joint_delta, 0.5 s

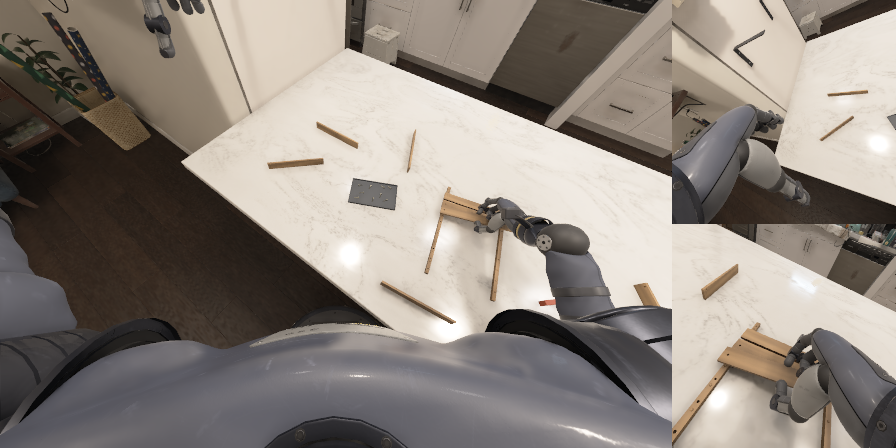R joints -27 36 24 118 42 -52 30, 417 -412 29, 23 31 -93, 91 -41 8, 11, tips 18 28 107, 17 65 108, 7 45 63, -10 43 56, -22 42 51. L joints 100 42 -52 111 77 -115 59, 477 187 464, 0 0 -100, -100 0 0, 96, tips 15 12 123, 21 -106 124, 4 -106 125, -13 -107 122, -28 -104 102. Torso joints 663. Base. Camera 114 -2 595, 47 -1 -89, -2 -100 0

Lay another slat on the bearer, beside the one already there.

R492499498488509518484489t500506498i501493498m500500500r499500501l501500500 B500500500
